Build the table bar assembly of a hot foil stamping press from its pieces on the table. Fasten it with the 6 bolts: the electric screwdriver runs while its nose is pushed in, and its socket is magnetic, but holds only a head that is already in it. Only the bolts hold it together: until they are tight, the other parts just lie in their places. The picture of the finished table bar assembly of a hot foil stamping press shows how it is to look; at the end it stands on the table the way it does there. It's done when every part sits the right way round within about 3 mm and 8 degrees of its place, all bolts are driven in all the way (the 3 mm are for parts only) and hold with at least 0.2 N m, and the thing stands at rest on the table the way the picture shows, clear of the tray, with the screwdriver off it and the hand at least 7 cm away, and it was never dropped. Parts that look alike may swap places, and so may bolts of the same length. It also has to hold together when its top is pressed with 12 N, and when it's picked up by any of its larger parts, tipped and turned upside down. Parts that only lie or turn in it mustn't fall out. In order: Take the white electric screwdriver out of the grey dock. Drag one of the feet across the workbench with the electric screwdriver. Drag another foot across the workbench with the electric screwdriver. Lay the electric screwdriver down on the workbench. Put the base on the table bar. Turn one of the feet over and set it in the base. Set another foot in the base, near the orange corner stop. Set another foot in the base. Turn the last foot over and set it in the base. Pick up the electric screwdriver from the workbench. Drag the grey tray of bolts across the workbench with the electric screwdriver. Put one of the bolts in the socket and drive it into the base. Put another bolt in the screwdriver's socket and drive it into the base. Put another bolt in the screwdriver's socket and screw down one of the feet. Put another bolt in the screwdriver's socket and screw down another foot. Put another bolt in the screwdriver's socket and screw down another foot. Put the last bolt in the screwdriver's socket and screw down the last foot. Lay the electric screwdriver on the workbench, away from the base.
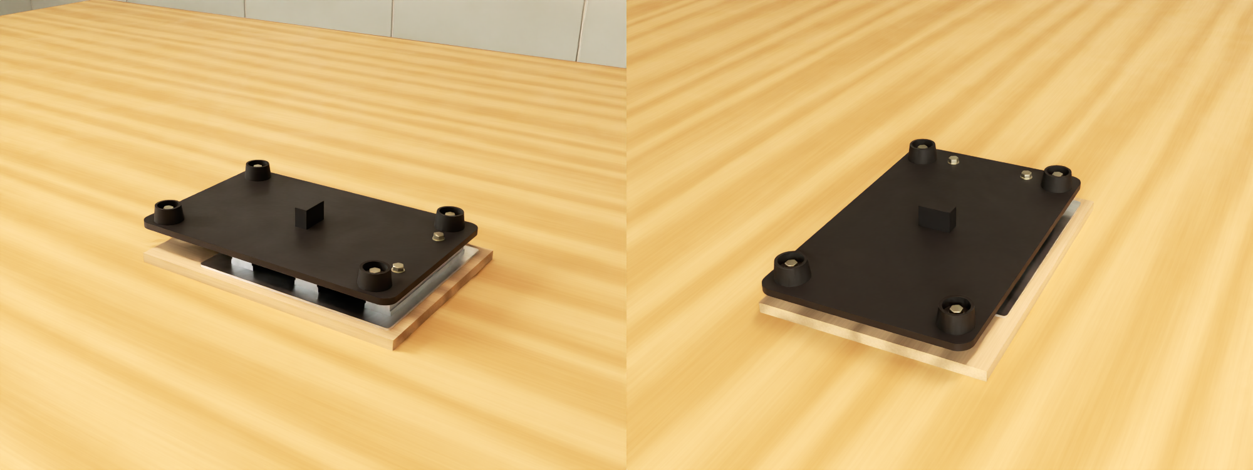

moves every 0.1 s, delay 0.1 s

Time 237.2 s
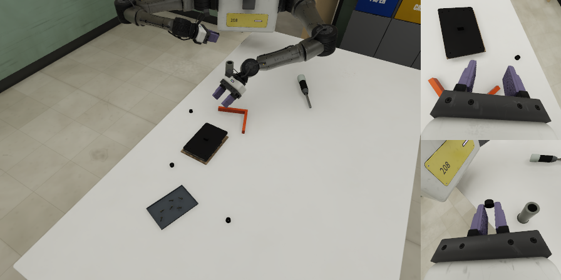C548 R512665569586543526529500404017e407645610 L507690481429557459450499586054e616645513

B516540412
B513541411
B510541411
B507541412
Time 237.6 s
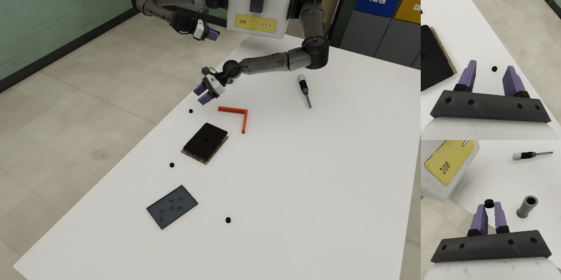C548 R514665574590543503503500400017e424645641 L486690489421557479474500597054e599645493

B505541412
B502540413
B499539414
B497538416
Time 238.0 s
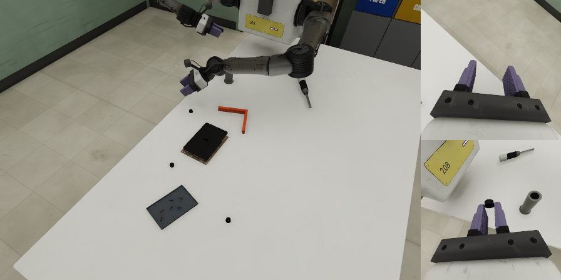C548 R519665581588543479477500403017e450645670 L470690507418557500500500600054e581645481

B494536417
B492534418
B491532420
B490529422
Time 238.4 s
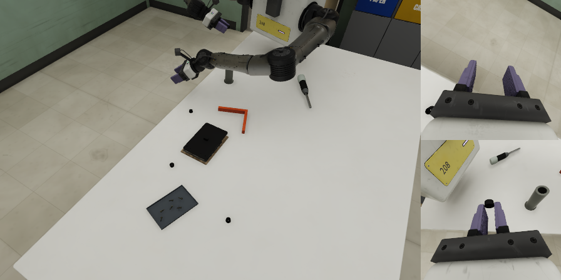C548 R528665591580543458454500411017e482645694 L462690531420557521525499597054e563645479

B489526424
B489523427
B488521430
B488518433
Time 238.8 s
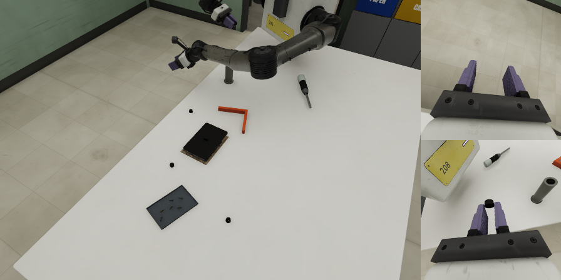C548 R537665602569543441435500424017e515645712 L460690558427557538546499589054e547645485

B489516436
B489514439
B490512442
B491510446
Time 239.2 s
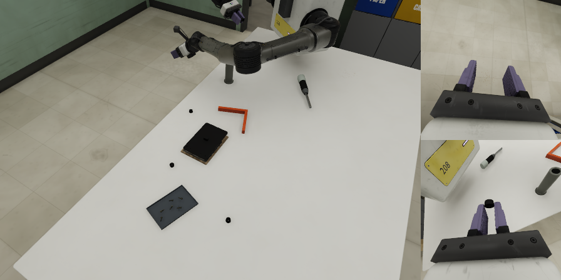C548 R547665611556543429422500437017e545645724 L463690582435557551562500579054e535645494

B491508449
B492507453
B493506458
B494504462
